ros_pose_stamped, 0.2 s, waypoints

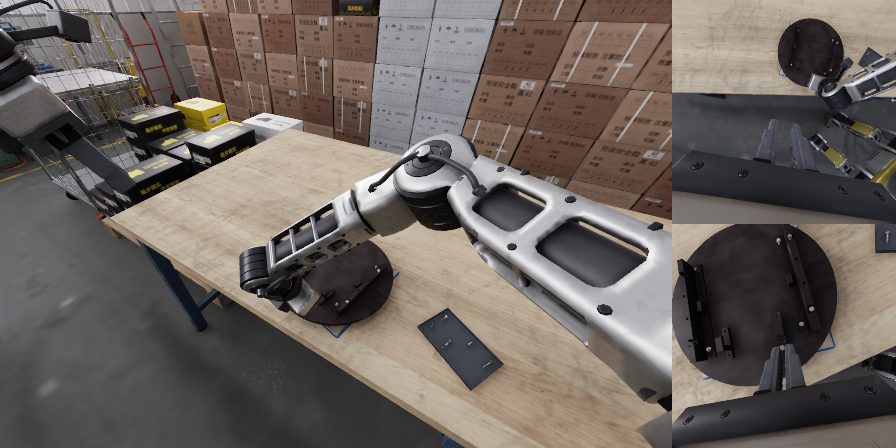R 469 -46 61, 26 -40 -88, -85 -52 -2, 6. L 475 186 395, 19 -27 -94, -83 -56 0, 17. Base. Head -13 40. Camera 123 -19 566, 75 -17 -64, -22 -97 0
right_pose: {position: {x: 0.4695, y: -0.0464, z: 0.0613}, orientation: {x: 0.845, y: -0.475, z: 0.219, w: 0.111}}
right_gripper: {position: 0.0061}
left_pose: {position: {x: 0.4746, y: 0.1862, z: 0.3951}, orientation: {x: 0.871, y: -0.461, z: 0.150, w: 0.077}}
left_gripper: {position: 0.0167}
base: {forward: 0.0000, left: 0.0000, turn_left: 0.000}
head: {pan: -0.226, tilt: 0.698}

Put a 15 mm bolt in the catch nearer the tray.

right_pose: {position: {x: 0.4704, y: -0.0468, z: 0.0566}, orientation: {x: 0.845, y: -0.475, z: 0.219, w: 0.109}}
right_gripper: {position: 0.0000}
left_pose: {position: {x: 0.4749, y: 0.1860, z: 0.3952}, orientation: {x: 0.870, y: -0.461, z: 0.153, w: 0.080}}
